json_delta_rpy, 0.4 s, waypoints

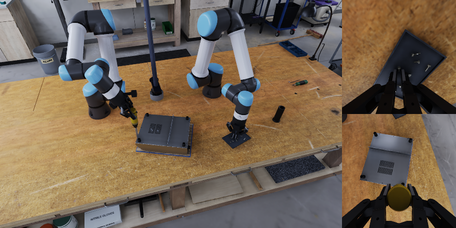R 427 -194 267, 10 47 -87, 98 -20 0, 36. L 515 379 29, 4 -3 -100, 67 74 0, 8. Camera 1235 -184 999, -71 17 -69, 25 97 -2

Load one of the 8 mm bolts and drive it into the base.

{"right": {"position": {"x": -3.8, "y": 0.7, "z": 0.0}, "rotation": {"roll": -0.1, "pitch": -0.3, "yaw": 0.0}, "grip": 0.31}, "left": {"position": {"x": 0.0, "y": 0.0, "z": -1.0}, "grip": 0.10}}
